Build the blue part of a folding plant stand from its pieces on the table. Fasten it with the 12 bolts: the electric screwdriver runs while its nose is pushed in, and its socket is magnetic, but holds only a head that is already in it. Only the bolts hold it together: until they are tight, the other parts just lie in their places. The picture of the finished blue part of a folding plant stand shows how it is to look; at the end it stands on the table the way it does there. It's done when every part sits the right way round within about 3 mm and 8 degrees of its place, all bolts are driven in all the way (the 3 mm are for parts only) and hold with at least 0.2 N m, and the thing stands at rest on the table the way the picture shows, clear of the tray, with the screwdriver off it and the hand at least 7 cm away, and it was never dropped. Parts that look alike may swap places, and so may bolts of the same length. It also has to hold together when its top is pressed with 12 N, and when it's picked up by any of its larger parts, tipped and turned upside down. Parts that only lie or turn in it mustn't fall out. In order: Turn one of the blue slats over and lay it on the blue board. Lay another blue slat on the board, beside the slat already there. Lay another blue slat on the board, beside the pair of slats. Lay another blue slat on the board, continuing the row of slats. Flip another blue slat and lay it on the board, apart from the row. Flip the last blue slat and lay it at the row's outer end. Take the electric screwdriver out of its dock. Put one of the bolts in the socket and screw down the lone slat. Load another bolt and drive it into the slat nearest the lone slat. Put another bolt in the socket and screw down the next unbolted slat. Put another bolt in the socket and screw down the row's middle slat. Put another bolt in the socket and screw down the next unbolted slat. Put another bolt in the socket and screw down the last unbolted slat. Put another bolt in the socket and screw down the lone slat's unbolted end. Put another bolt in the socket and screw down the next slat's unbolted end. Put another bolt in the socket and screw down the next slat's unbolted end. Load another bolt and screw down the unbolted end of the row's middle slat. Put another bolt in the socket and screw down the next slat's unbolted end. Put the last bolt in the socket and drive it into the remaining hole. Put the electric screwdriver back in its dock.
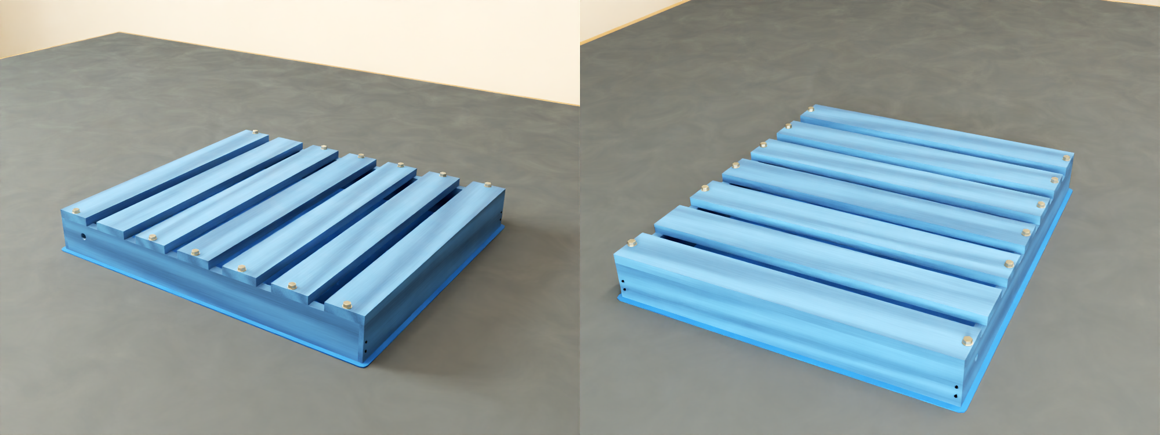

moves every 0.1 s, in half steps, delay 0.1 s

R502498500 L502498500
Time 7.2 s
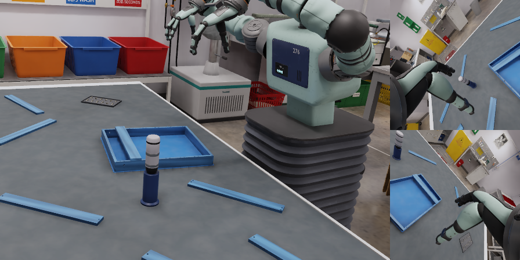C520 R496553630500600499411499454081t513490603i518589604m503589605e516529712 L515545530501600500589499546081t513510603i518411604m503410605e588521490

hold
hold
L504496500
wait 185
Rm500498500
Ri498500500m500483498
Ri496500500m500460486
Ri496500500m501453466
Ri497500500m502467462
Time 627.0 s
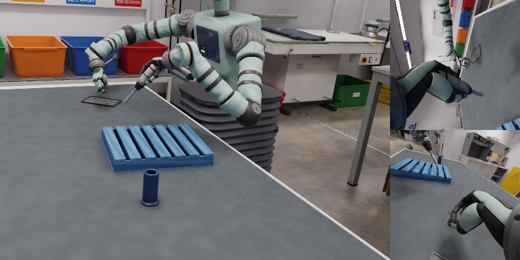C520 R423621671549584478470492405000t515534590i516545591m505537557e428575771 L466591623435576499534528410026t513483604i519445605m505444605e557608599

R530482464500530482500e492476484 L504504516488528518500
R528482466500528482500 L502504516488528516500
R524486470502526484500 L502504518488530516500i499514496
R518488478502520488500 L502504516488530516500
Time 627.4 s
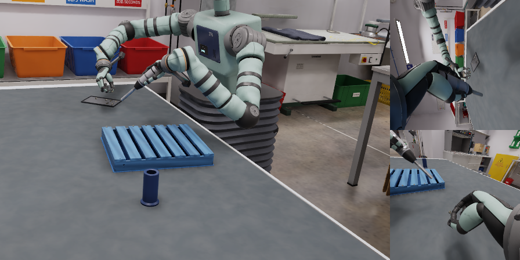C520 R430618663554577467450498414000t515534590i516545591m505537557e427569768 L465593627426566508509522403026t513482604i520445605m505444605e555610602

R514490486500514492500 L502504516490528516500
R510492494498508496500 L502504516490528516500t501475492i497514495
L502504516488530516500e480508508
L502504516488530516500
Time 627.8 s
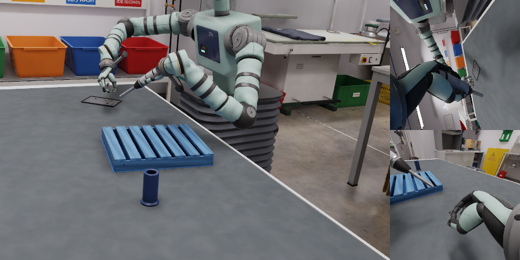C520 R431617660555575463444500417000t515534590i516545591m505537557e426567767 L465595630421558520485513402026t513482604i519445606m505444605e552611603

L502504516488530518500
L502504516488528518500
L502504516488528516500
L502504516488530516500
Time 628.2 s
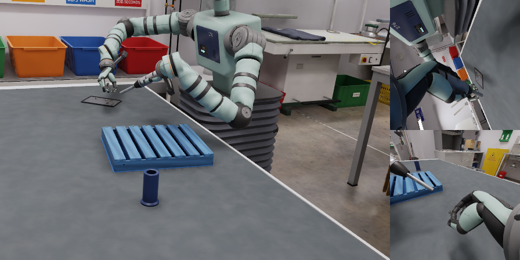C520 R431617660555575463444500417000t515534590i516545591m505537557e426567767 L465596634420550534462501408026t513482604i519445606m505444605e549611604

R502498502 L502504516490530516500t501475492
L500504516490528516500
Rt500501500 L498504516488526516500
L494506518490522514500
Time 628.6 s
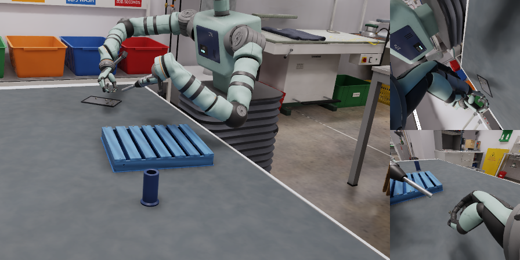C520 R431617660555575463444500417000t515534590i516544591m505537557e426567767 L465598638423543547443488419026t513482604i519445606m505444605e545610603

L490506520494518510500
L486508520496512506500
L482508520496506504500
L484506516t500475492
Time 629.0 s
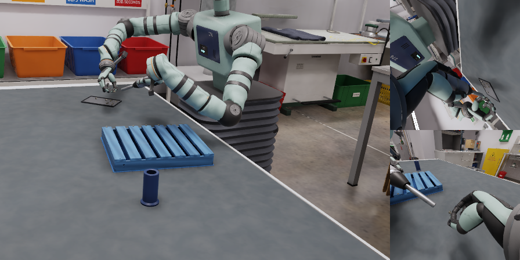C520 R431617660555575463444500417000t515534590i516544591m505537557e426567767 L461601642426541554436481426026t513482604i519445606m505444605e540610605

L490502510
L496498506
hold
L502496502t502475492
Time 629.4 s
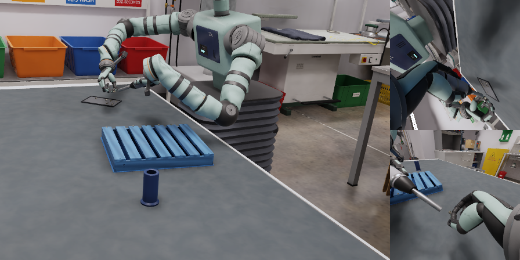C520 R431617660555575463444500417000t515534590i516544591m505537557e426567767 L459602643426541553436481426026t511482604i519445605m505443605e538611606

Lm500512495
hold
L502496500
hold
Lt503475492
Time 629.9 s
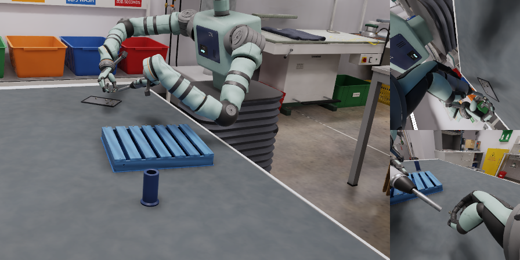C520 R431617660555575463444500417000t515534590i516544591m505537557e426567767 L459602643426541553436481425026t511482604i519445605m506443605e538611606

Ri501498498
hold
hold
hold
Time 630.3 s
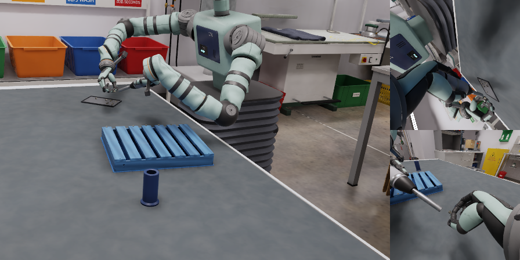C520 R431617660555575463444500417000t515534590i516545591m505537557e426567767 L459602643426541553436481425026t512482604i519445605m506444605e538611606

hold
Rt500502499i500498499
Ri499499501
Rt500502499
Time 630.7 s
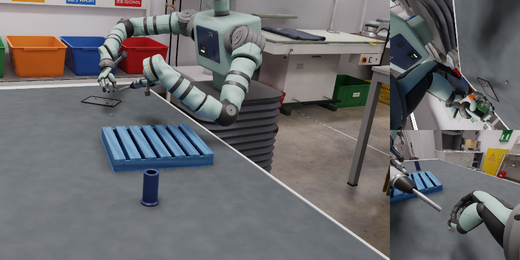C520 R431617660555575463444500417000t515534590i516543590m505537557e426567767 L459602643426541553436481425026t512482604i519445605m506444605e538611606

R504496500i500499500 L502496502496504504500
Rt500502499 L502496500490506508500i499513496
R504496500 L500496500484510512500
R506494498 L500496500478514516500
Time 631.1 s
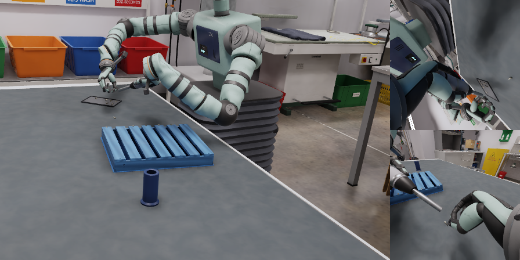C520 R431617660555575463444500417000t515535590i516543591m505537557e426567766 L459602643426541554434472430026t512482604i520445606m506444605e537610605

L502496500474514516500e484490496
L502496500474514516500
L502496500476514516500
L502494498476514516500
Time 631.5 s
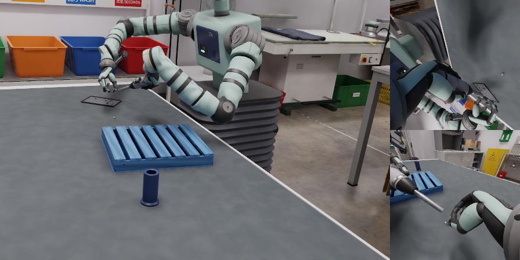C520 R432617660555575463444500417000t515535590i516543591m505537557e426567766 L459602643427542554431452445026t512482604i520445606m506443605e535608604

L502494498480510514500
L502496500486508510500
L502496502t503475492
hold
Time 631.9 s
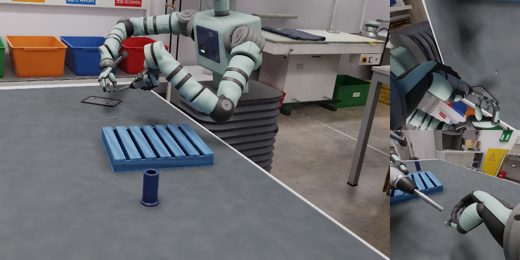C520 R432617660555575463444500417000t515535590i516543591m505537557e426567766 L459602642427543554432441456026t512482604i520445606m506443605e534606603

hold
hold
hold
hold
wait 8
